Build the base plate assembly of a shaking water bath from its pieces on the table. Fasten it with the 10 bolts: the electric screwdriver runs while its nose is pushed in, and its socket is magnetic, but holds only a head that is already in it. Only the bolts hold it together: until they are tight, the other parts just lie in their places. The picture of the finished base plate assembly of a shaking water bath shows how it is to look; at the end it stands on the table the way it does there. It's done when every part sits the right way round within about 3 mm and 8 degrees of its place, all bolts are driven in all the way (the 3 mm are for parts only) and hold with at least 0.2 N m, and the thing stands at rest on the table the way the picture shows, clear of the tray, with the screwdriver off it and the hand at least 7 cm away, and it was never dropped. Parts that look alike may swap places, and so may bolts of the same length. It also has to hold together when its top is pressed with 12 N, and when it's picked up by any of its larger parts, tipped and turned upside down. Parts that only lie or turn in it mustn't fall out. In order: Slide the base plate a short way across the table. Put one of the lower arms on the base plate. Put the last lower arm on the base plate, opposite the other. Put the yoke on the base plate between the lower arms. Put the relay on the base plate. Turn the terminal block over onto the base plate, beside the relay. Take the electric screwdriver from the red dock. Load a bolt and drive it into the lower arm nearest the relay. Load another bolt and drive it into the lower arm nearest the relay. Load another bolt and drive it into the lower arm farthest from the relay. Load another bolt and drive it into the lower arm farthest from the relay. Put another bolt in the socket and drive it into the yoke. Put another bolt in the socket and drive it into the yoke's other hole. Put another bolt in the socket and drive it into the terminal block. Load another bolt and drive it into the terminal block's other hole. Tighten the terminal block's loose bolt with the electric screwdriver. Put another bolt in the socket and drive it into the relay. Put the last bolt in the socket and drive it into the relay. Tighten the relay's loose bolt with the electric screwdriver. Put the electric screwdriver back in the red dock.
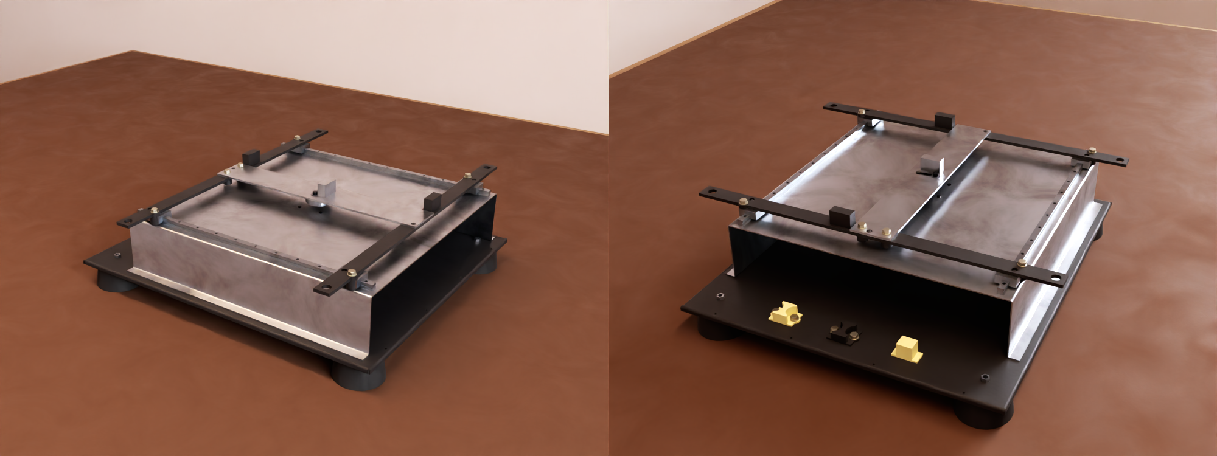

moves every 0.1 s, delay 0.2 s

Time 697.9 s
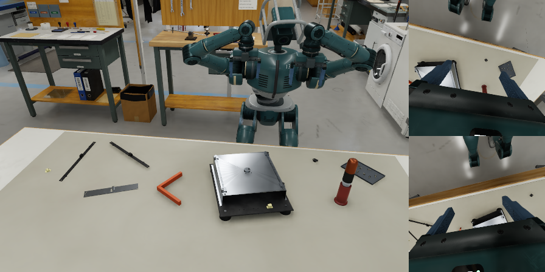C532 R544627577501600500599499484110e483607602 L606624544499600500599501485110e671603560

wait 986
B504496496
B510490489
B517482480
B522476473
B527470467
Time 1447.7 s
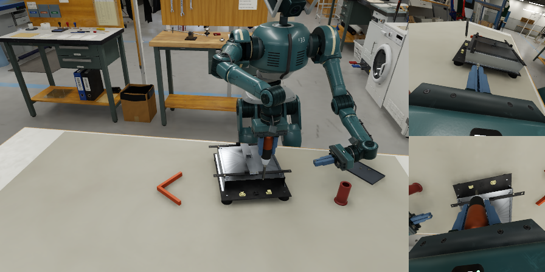C532 R556650462499600499401499489034e518592527 L607682482403520489489500599002e661658562

R549489523
R552493523
R552496522
R551497521
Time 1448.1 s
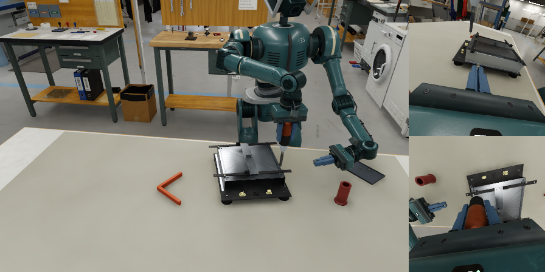C532 R575644470499600499401499489034e525589526 L607682482403520489489500599002e662658562

R548498521
R546499521
R538502517
R530506512
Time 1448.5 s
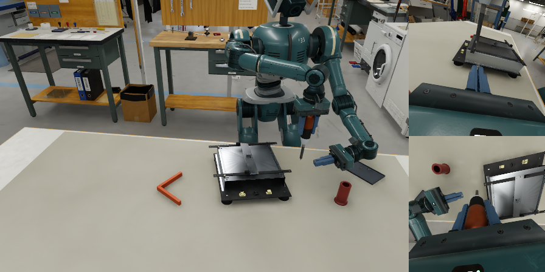C532 R596643479499600500401498489034e537588525 L607682482403520489489500599002e662658562

R519508507
R510506504
R503503501
hold
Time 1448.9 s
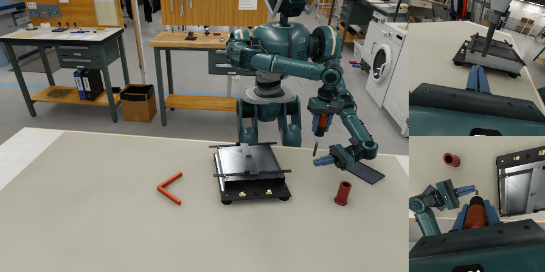C532 R607646484499600500401499489034e544590525 L607682482403520489489500599002e662658562

hold
hold
hold
hold
hold
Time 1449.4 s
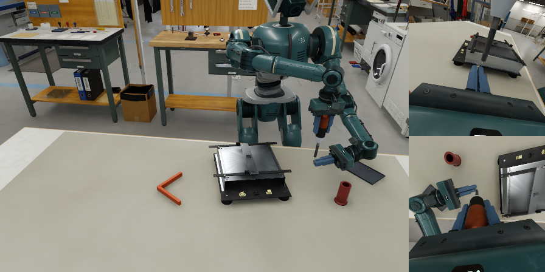C532 R608647484499600500401499489034e544590525 L607682482403520489489500599002e662658562

hold
hold
hold
hold
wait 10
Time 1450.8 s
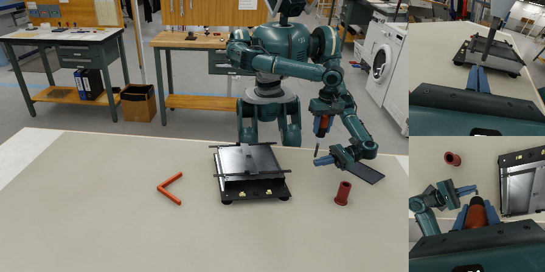C532 R607647484499600500401499489034e544590525 L607682482403520489489500599002e662658562

hold
hold
hold
hold
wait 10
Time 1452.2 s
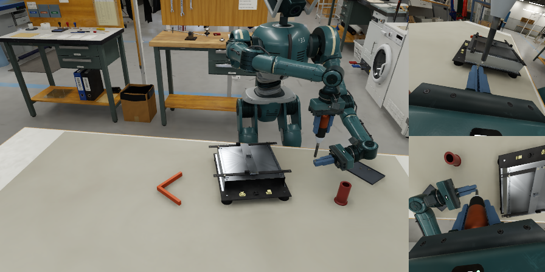C532 R607647484499600500401499489034e544590525 L607682482403520489489500599002e662658562

hold
hold
hold
hold
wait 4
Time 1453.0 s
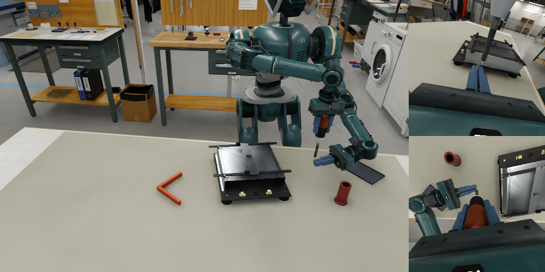C532 R607647484499600500401499489034e544590525 L607682482403520489489500599002e662658562

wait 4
L499498501500500501500
L499497502500500502500
L499496503500500503500
L499495503499500503500
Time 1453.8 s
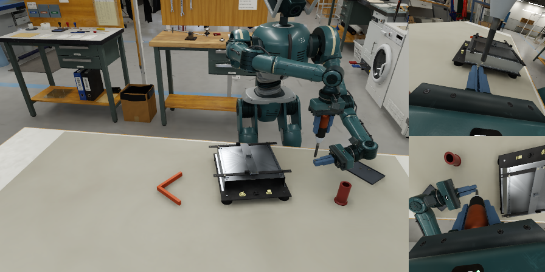C532 R607647484499600500401499489034e544590525 L607682483402519489488499599002e662658562

L499495503499500503500
L499494503
R500501501499501500500 L499494501500500502500
L500494499
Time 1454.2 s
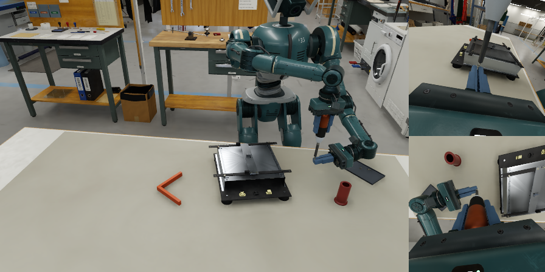C532 R608646484499600500401499489034e544590525 L606680484402516489488500599002e662659564

R499502500 L500494499
L501494501
L500496502
L499496501
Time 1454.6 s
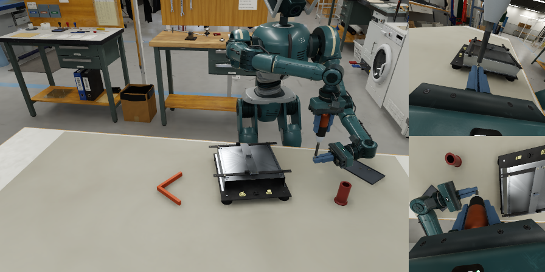C532 R608645484500600499401499490034e544589525 L606679484402516489488499599001e662660564

L499496499
L500498498
R500504501 L499496499
R501504502501503500500
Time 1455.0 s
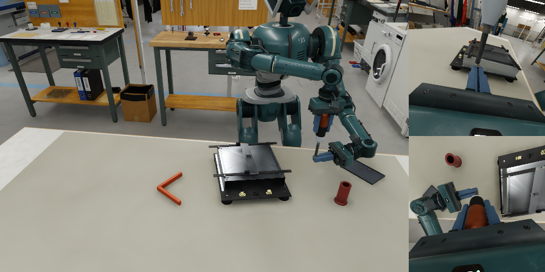C532 R607646483499600498401499490034e543589525 L606678484402514488488499599002e662660565

R502502502501516500500
R502502502501530500500 L500496500499500503500
R501501501501538501500 L501501501500500501500
R501500501500539500500 L500500501500500502500
